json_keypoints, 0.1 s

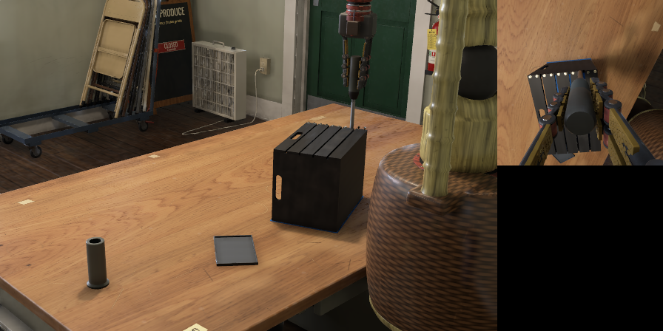R 516 -272 339, 0 0 -100, -94 -35 0, 30. Base. Camera -644 1264 778, 67 -66 -34, -70 -72 1
{"arm": {"points": [516.3, -271.9, 458.8, 539.3, -263.5, 338.6, 492.4, -280.8, 338.9]}, "base": [0.0, 0.0, 0.000]}

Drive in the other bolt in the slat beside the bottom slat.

{"arm": {"points": [515.7, -271.3, 454.1, 531.6, -265.6, 334.0, 498.6, -277.7, 334.2]}}
